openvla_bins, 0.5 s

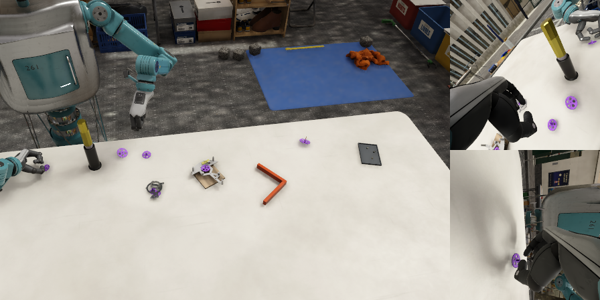R -670 56 1427, 57 27 77, -38 -75 54, 3, tips 18 34 107, 18 60 108, 6 43 74. L -309 -87 1399, -4 69 72, 16 -71 68, 9, tips 18 -30 106, 18 -65 108, 6 -43 74. Base. Camera 1876, 4 -69 -72

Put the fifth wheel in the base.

129 133 134 129 127 129 7 128 128 128 128 128 128 128 128 128 128 128 128 128 128 128 23 128 128 128 128 128 128 128 128 128 128 128 128
